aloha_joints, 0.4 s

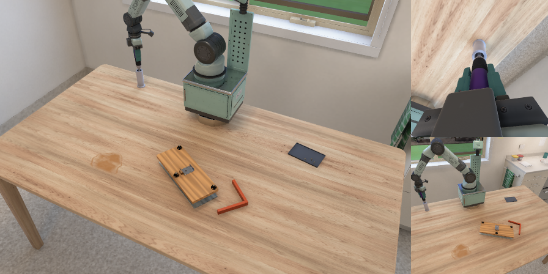R joints 94 37 -5 107 5 36 -60, -60 -497 187, 0 0 -100, -66 -75 0, 30. Camera 1369 608 1160, -68 -32 -66, -44 90 1
[1.639, 0.648, -0.080, 1.861, 0.085, 0.636, -1.050, 0.32]

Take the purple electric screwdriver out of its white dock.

[1.602, 0.484, -0.100, 1.809, 0.064, 0.852, -1.012, 0.00]
